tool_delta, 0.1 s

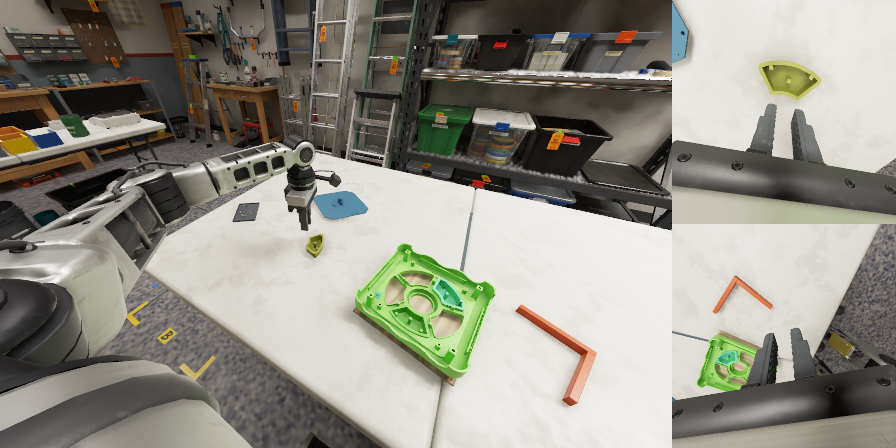R 434 188 67, 0 100 1, 0 1 -100, 17. L -85 391 505, 0 100 0, -17 0 -98, 19. Base. Head 30 38. Camera 484, 0 61 79, 100 0 0

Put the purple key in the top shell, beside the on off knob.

R500500500 L504501509 B500500500 E500500
